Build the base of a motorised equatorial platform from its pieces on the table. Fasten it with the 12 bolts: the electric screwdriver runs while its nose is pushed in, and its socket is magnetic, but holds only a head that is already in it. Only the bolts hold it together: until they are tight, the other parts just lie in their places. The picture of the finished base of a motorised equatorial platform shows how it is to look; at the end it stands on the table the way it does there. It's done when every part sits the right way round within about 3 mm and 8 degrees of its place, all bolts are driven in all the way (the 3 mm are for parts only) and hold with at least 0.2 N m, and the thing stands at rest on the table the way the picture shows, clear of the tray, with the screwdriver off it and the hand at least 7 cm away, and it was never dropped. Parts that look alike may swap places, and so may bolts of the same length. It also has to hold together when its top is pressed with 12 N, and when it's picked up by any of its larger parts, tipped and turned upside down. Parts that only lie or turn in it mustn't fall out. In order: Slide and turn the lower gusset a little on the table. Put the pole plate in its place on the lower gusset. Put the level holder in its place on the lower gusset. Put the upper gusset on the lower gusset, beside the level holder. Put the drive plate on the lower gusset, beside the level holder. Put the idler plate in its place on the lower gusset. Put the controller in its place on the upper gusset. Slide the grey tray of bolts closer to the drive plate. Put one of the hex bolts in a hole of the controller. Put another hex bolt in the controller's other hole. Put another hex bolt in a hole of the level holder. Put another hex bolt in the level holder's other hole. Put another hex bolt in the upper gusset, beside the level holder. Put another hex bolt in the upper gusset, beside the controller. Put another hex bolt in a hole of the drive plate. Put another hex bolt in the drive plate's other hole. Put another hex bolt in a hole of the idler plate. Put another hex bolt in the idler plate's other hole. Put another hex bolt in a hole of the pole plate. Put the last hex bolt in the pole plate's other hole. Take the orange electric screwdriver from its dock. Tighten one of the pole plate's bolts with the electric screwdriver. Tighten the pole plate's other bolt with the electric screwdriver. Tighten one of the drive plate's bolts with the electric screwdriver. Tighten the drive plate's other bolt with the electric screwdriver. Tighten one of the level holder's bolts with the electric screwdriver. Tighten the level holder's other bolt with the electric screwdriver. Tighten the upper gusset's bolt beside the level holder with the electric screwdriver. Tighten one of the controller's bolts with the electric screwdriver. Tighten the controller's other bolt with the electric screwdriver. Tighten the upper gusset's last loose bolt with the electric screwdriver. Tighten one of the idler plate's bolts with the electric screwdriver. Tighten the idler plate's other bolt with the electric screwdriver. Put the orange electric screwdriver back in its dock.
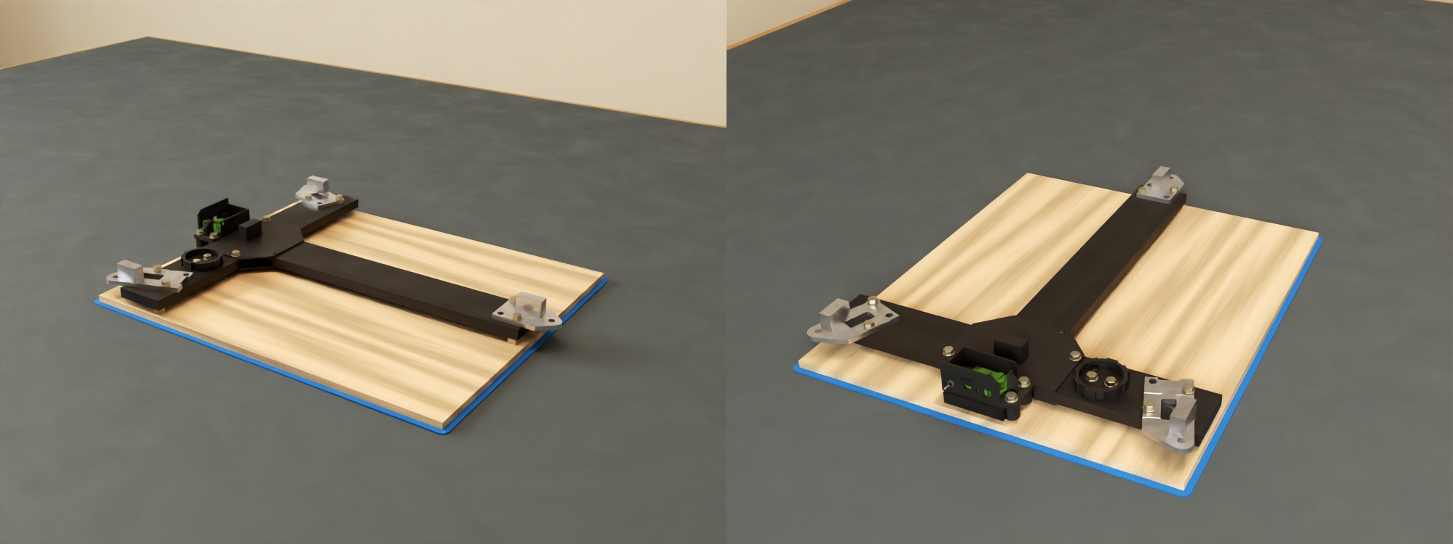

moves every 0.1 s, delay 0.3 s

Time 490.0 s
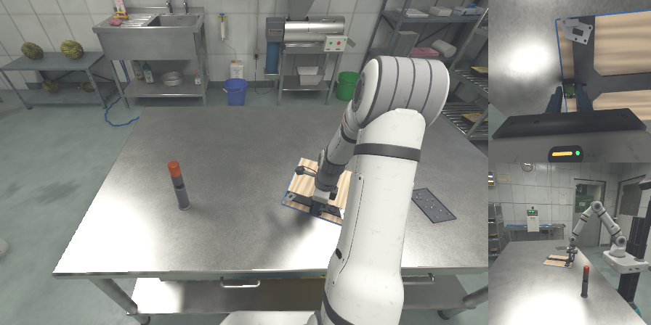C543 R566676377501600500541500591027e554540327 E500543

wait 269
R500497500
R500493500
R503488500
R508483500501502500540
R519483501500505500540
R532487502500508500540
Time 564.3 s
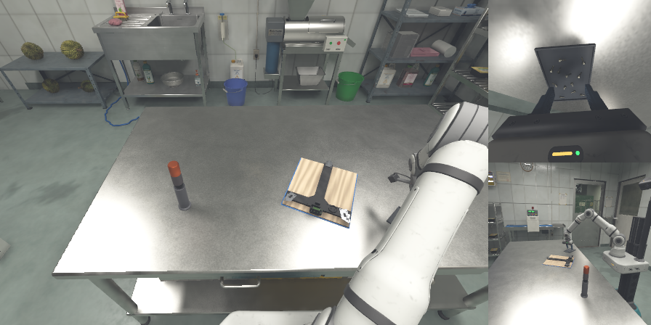C543 R651676362527591470574500567055e591558326 E500543

R502500499485500487500
R502500499486500487500
R502500499486499488500
R502500499487499488500
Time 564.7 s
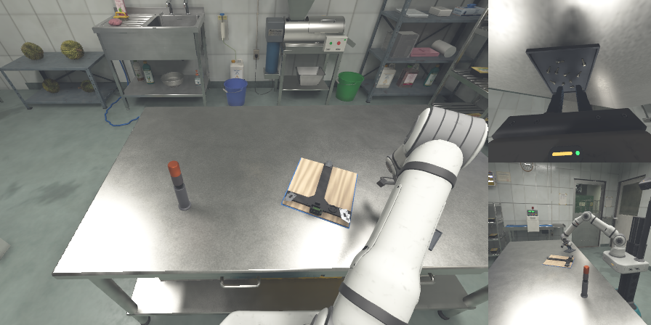C543 R652676362544576452574500567019e588565335 E500543

R502500500489500490500
R501500500492500493500
R501500500496500496500
R500500499
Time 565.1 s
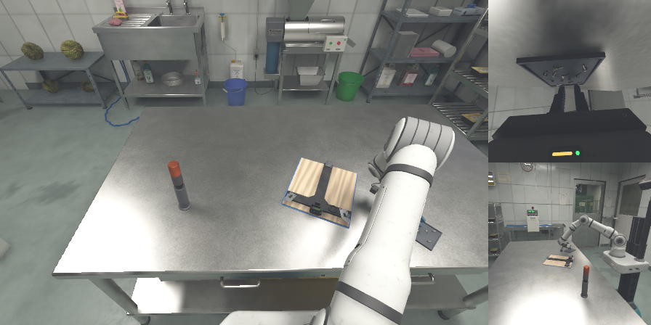C543 R653676361557555439573500568017e586575342 E500543

hold
hold
hold
hold
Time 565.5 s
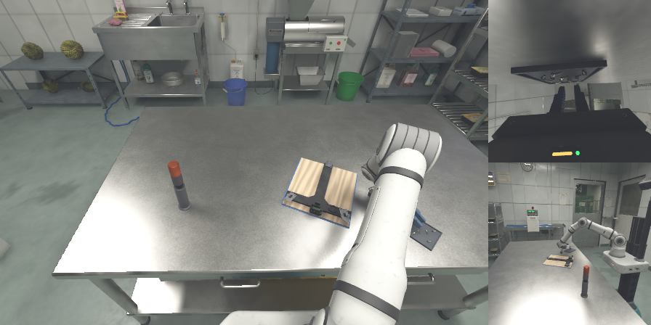C543 R653676361560546435574500568017e586580345 E500543

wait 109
R500500500
R500501500500500500493
R500502500
R500502500
R501503500500499500500
R501503500
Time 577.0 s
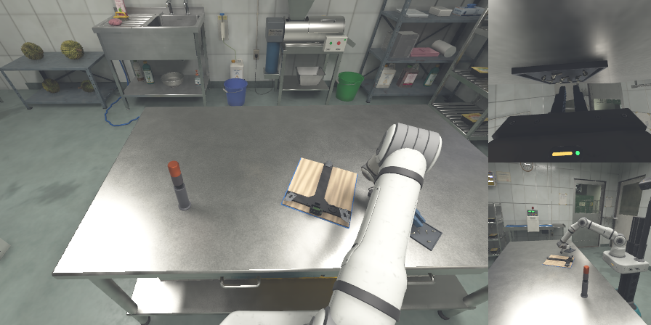C543 R653676361560546435574500568010e586580345 E500543

R500504500
R500505500
R500506500
R500505499
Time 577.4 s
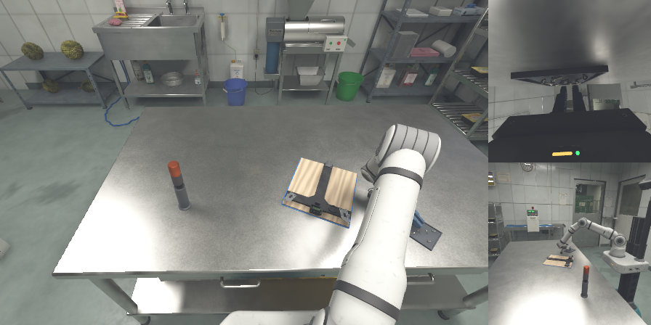C543 R653678361561546435573500568010e586580345 E500543

R500504499
hold
R499502500
hold
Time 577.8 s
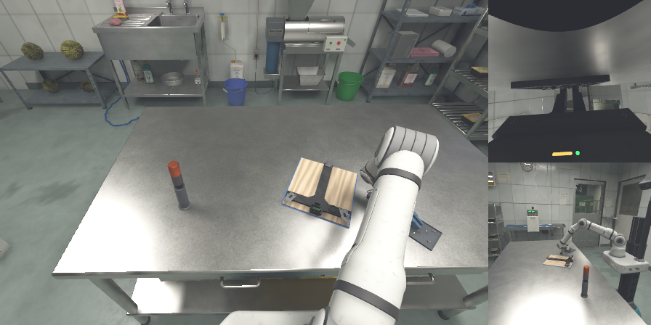C543 R653680361561546435573500568010e586582345 E500543

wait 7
R500502499500500501497
hold
hold
hold
R500502500500500500497
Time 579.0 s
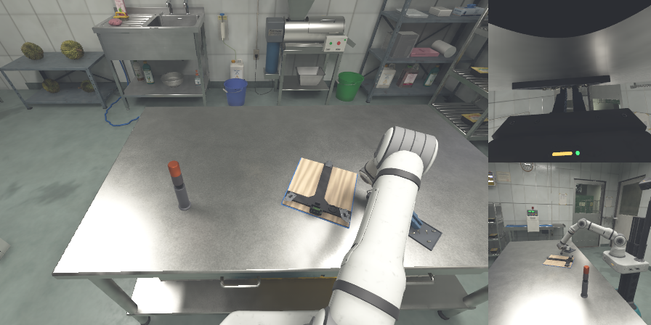C543 R653680361561546435573500569010e586582346 E500543

hold
hold
hold
hold
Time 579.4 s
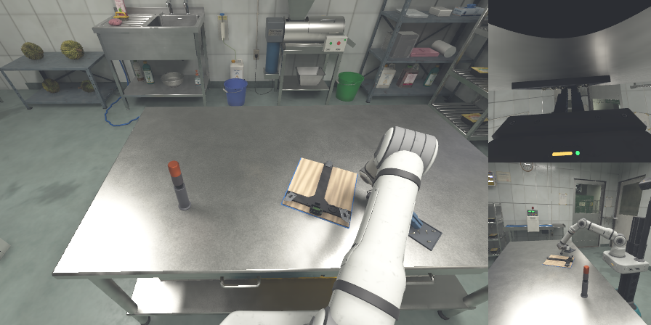C543 R653680361561546435573500569006e586583346 E500543

hold
hold
hold
hold
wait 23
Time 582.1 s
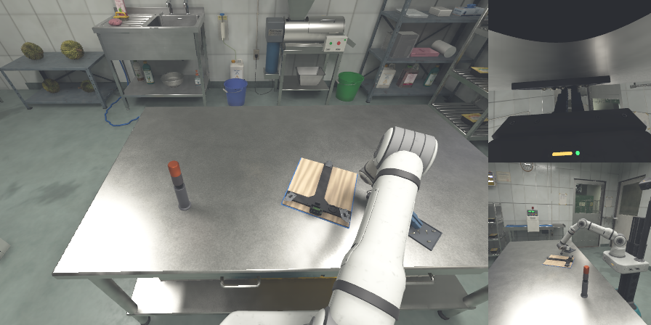C543 R653680361561545435573500569006e586583346 E500543

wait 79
R500500500
R500495500
R497489500502500502500
R492483500503500504500
R484484502506499506500
R476487503509499510500
R470490504511498513500
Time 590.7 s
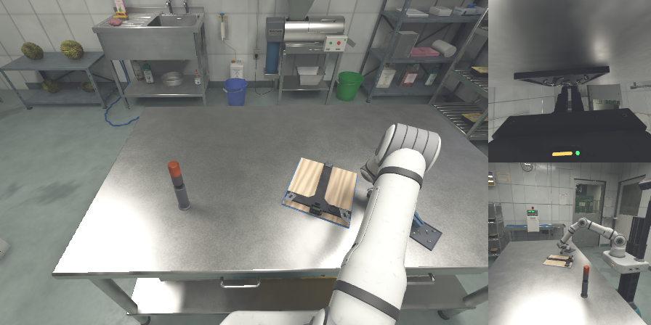C543 R651676361560549436573501569006e585577344 E500543

R467492504512498514500
R466493504512498514500
R466493504513498514500
R467494504513498514500
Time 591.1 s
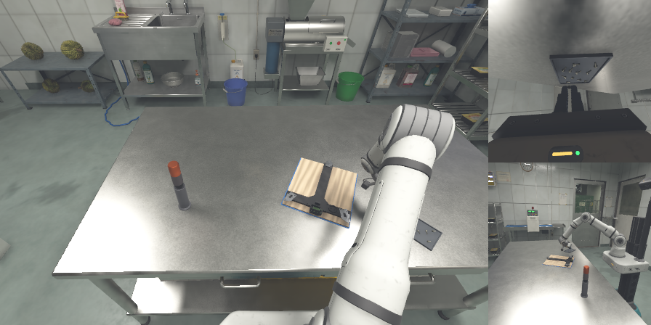C543 R639671363551567447570502571006e579562338 E500543

R466496504512498514500
R466497505512498515500
R466497506513498515500
R466497505513498514500
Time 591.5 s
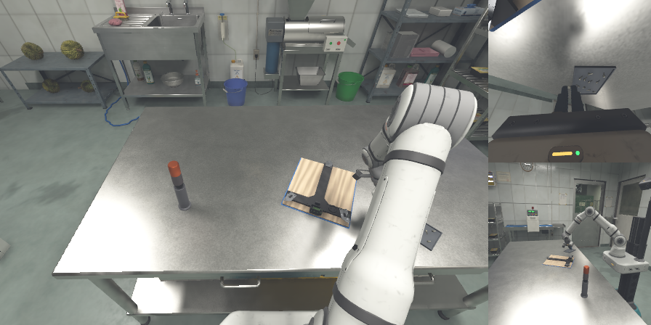C543 R626669365539583461568503574006e575552332 E500543

R466497505512498514500
R466498505512498515500
R467500505513498515500
R466501504513498515500
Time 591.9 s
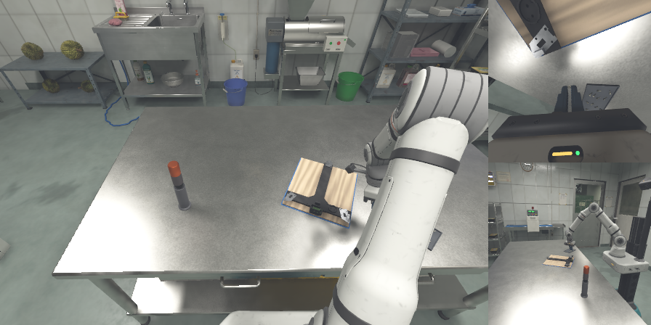C543 R611668367521595479565502576006e570543324 E500543

R466502504512497515500
R467503504512497514500
R468503504512498514500
R469503504512498514500
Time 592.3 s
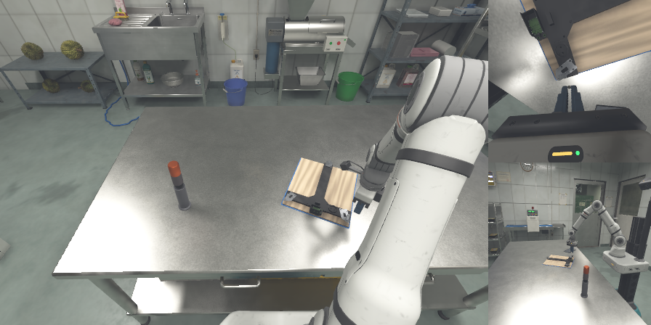C543 R594668369498600500561501579006e568536317 E500543

R470503504511498513500
R472504504510498513500
R473505504510498512500
R479508503508499509500
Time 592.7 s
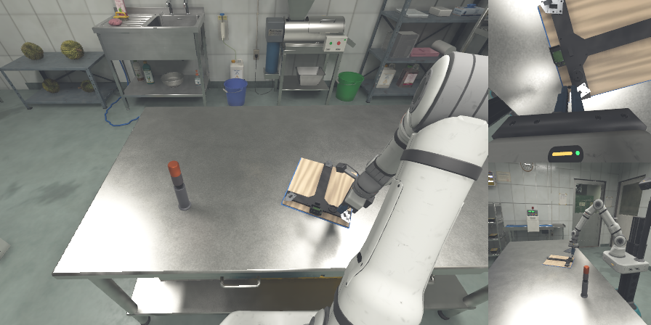C543 R582669371481597515559499581006e568535315 E500543

R487511502506499506500
R493512501
R497509500501500502500
R499505500
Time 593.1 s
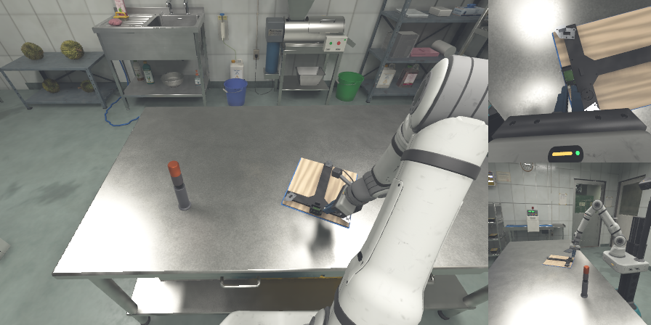C543 R571672372466590527557497582006e570537318 E500543

hold
hold
R500500500
hold
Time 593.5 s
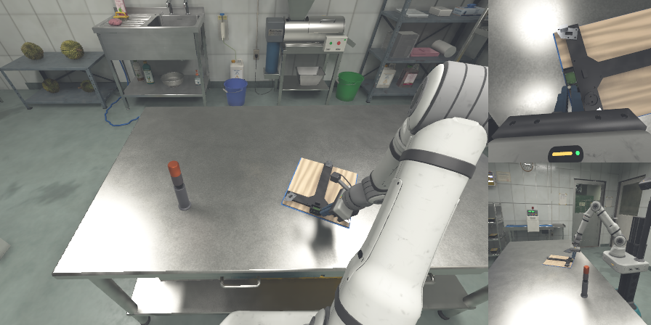C543 R571675372464589528557497582006e571539319 E500543

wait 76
R500501499
R500503499
hold
R501502500
R500502500
R500502500
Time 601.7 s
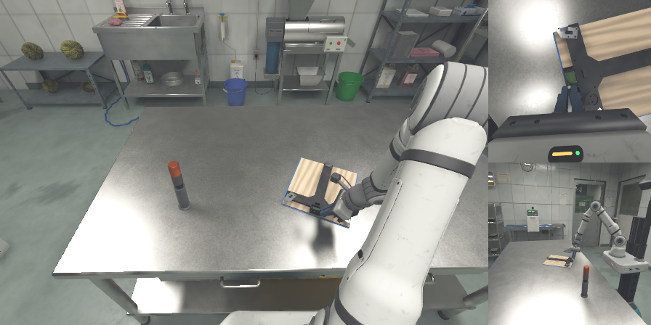C543 R571676372464589528557497582006e572540320 E500543

hold
hold
hold
hold
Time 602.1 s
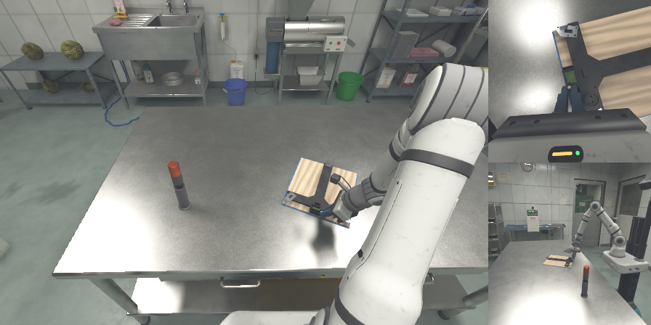C543 R571677372464589528557497582006e572540320 E500543

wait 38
R500500500500500500505
hold
hold
hold
hold
hold
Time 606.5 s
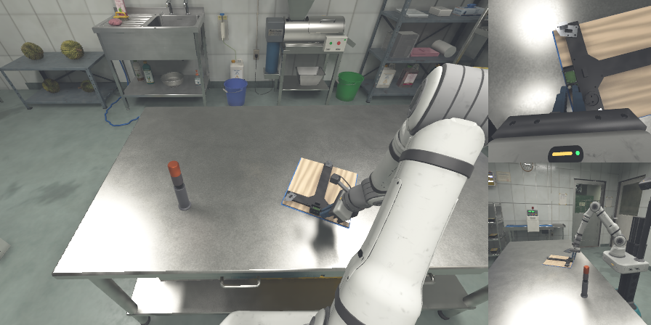C543 R571677372464589528557497582011e572540320 E500543

hold
hold
hold
hold
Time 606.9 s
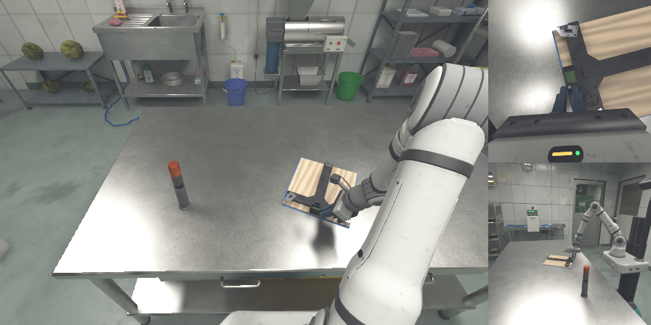C543 R571677372464589528557497582011e572540320 E500543

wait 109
R500498500
R500494500
R501490499500500499500
R504485499500499498500
R510482498499498495506
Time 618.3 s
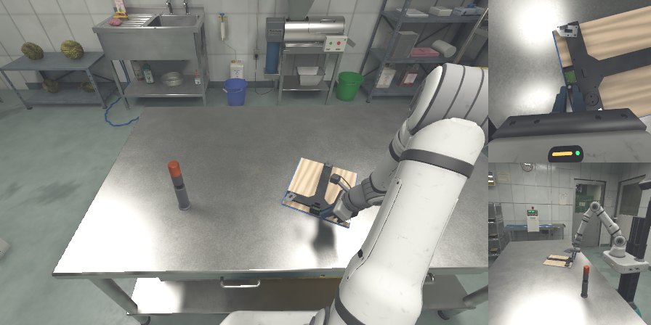C543 R571676372464589528557497582011e571540320 E500543

R520485497498496491500
R528490496497495487500
R533493496496494484500
R535495496496493483500
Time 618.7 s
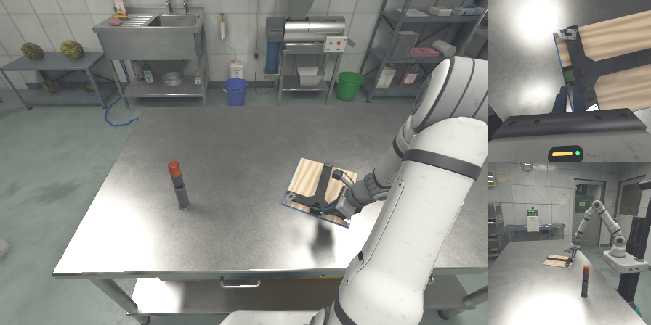C543 R573670372467591527556495583011e569536316 E500543

R536496495496493482500
R535497494496494483500
R533497495496494483500
R533498495496494484500
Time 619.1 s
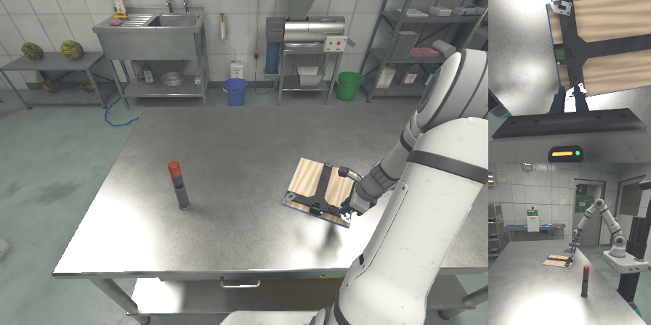C543 R589667370489597519545488589017e568533312 E500543

R531499495496495485500
R528499495497495486500
R526499496497495487500
R524500496497495487500
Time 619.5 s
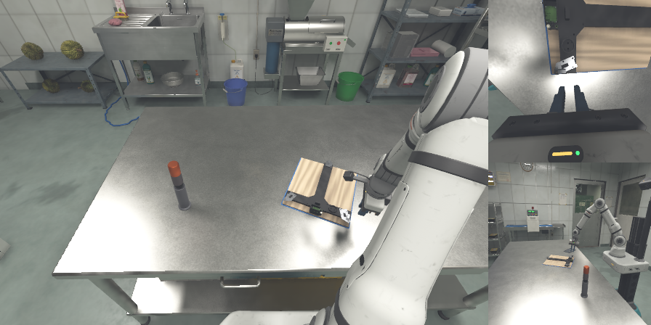C543 R602666368509599514534484593017e568533311 E500543

R524501496497496488500
R523501496497496488500
R524501496497496488500
R524501496497495488500
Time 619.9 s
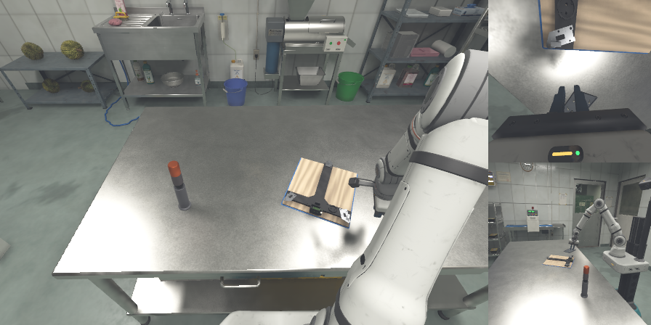C543 R613665366527596511523482596017e569534312 E500543

R525501496497495488500
R526501495497495487500
R528502495497495486500
R529503496497495485500
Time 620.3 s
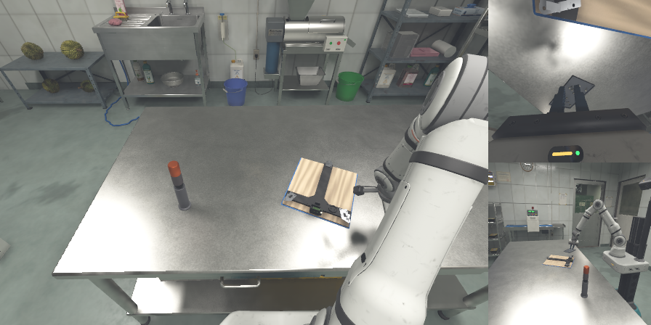C543 R625666364544589509513483598017e572536315 E500543

R532504496497494484500
R534504495497493484500
R535505495496493483500
R536505495496493482500
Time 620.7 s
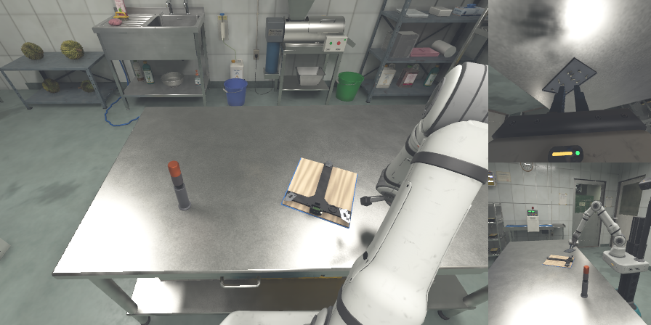C543 R636667362559580509504486599017e575539317 E500543

R536506495496493482500
R534508494497494483500
R528511496497495486500
R520512497498496490500
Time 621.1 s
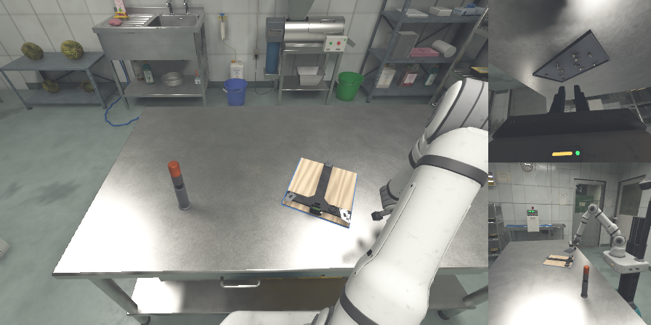C543 R653670360578561513489493599017e586549322 E500543

R510510498499498494500
R504507499
R501504500
hold
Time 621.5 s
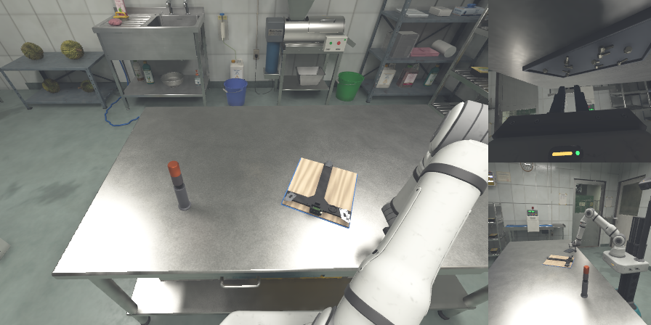C543 R664675358587547517481499598017e593559325 E500543

hold
hold
hold
hold
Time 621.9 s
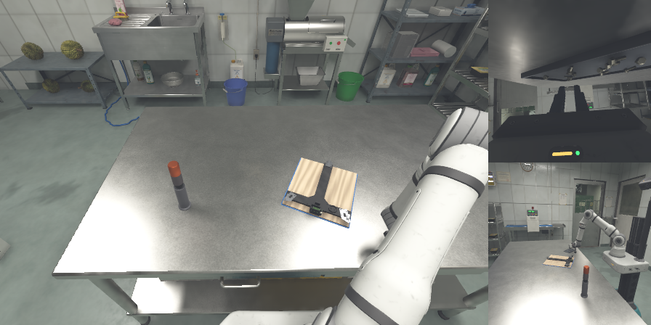C543 R664676358587546517481500598017e594560326 E500543

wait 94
R499501500
R499503500500500500493
R499506500
R500507500
R500507500
R500506500
R500504500
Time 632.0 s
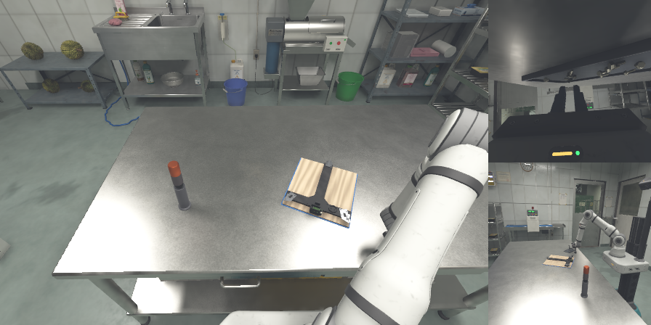C543 R664677358587546517481500598010e594561327 E500543

R500502500
hold
hold
hold
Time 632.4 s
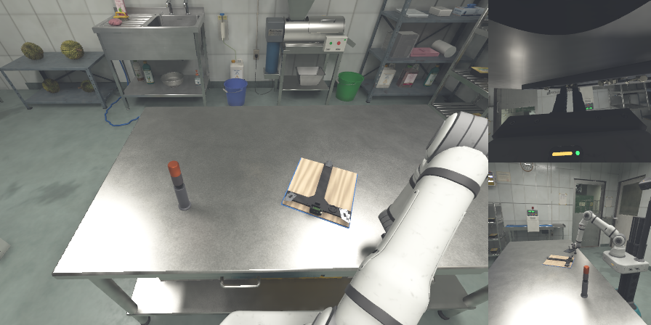C543 R664680358587546517481500598010e595563328 E500543

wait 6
R500501500500500501497
hold
hold
R500501500500500500497
hold
hold
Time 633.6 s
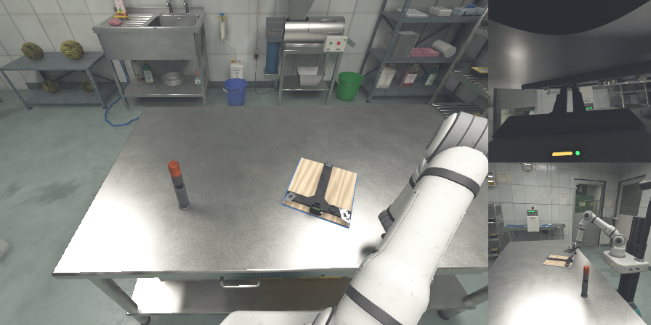C543 R664680358587546517481500598007e595563328 E500543

hold
hold
hold
hold
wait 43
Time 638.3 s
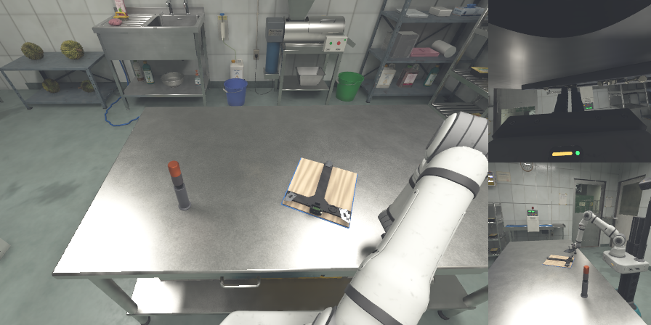C543 R664680358587546517481500598006e595563328 E500543

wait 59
R500500500
R500496500
R498490500499501500500
R493484501496501500500
R485483503493502501500
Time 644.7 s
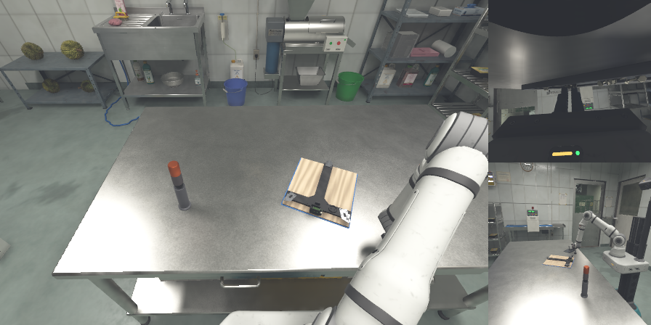C543 R664680358587546517481500598006e595563328 E500543

R475485505489504502500
R468488507486506503500
R464490508485507505500
R462492507485507508500
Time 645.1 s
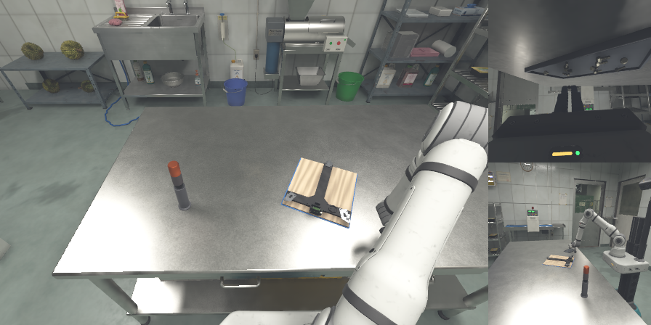C543 R657673359587548509485510598006e587556328 E500543

R461494507487507510500
R462495507489507512500
R463495508491506514500
R463495508493506516500
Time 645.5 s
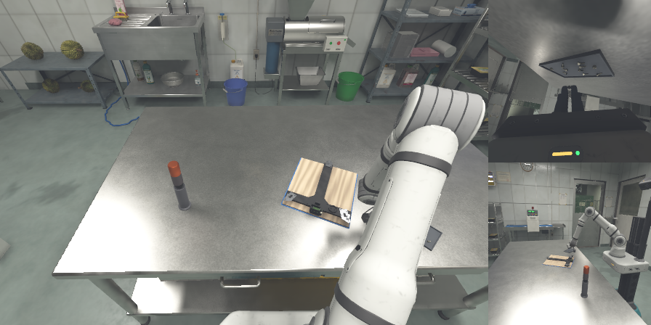C543 R641669363581557489492529595006e574552332 E500543

R465496508495506517500
R467498507497505518500
R469499507499504519500
R470499507500504519500
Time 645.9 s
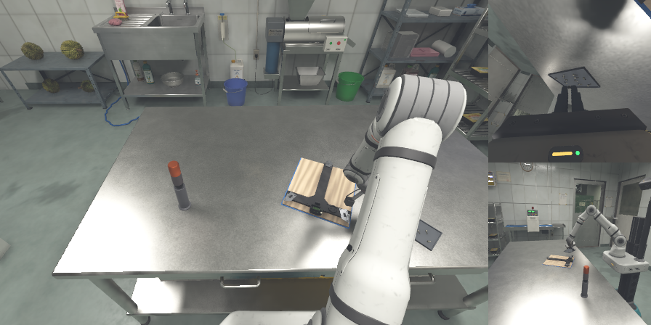C543 R627667365568570477493538592006e568548332 E500543

R471500507501503519500
R472500507502503519500
R473500505503502519500
R473501505504502519500
